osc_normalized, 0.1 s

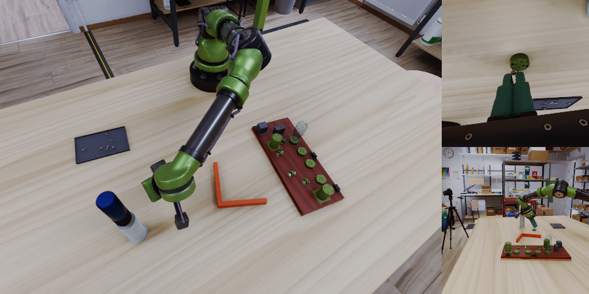R 343 -347 42, -49 -4 -87, 8 -100 0, 5. Camera 622 -380 588, -45 34 -83, 52 85 7

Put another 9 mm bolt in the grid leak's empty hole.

[0.005, 0.010, 0.022, -0.001, 0.001, 0.005, 0.87]
